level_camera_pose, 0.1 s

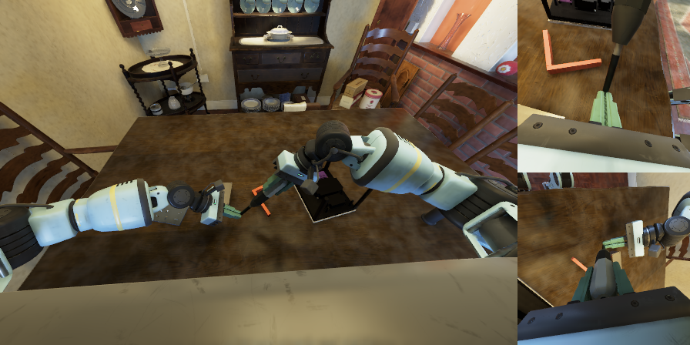R 40 410 284, -57 82 -3, -82 -57 -5, 33. L -77 560 277, 71 70 4, 6 0 -100, 2. Base. Camera 629, 0 77 64, 100 0 0
R510602321443582497418443495033 L481640319571570504506500400002 B500500500

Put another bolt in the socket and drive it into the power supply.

R510603321443582497418443495022 L481640319572570504506500400000
